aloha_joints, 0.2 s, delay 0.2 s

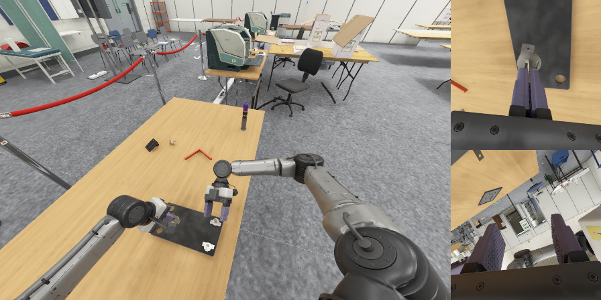R joints 38 56 -55 106 124 -78 -63, 378 -203 957, -44 76 -47, -89 -29 36, 60. L joints 77 12 -91 85 90 -65 72, 509 -84 961, -9 -39 -92, -5 92 -38, 0. Torso joints 382. Base. Head -50 46. Camera 212 -62 1533, 45 -53 -72, -77 -64 0
[1.343, 0.216, -1.592, 1.487, 1.569, -1.134, 1.261, 0.00, 0.660, 0.982, -0.957, 1.852, 2.162, -1.362, -1.103, 0.64, 0.382, 0.000, 0.000, 0.000, -0.874, 0.803]

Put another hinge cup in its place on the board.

[1.340, 0.121, -1.695, 1.214, 1.490, -1.238, 1.381, 0.00, 0.656, 0.984, -0.957, 1.859, 2.162, -1.359, -1.103, 0.64, 0.382, 0.000, 0.000, 0.000, -0.872, 0.805]
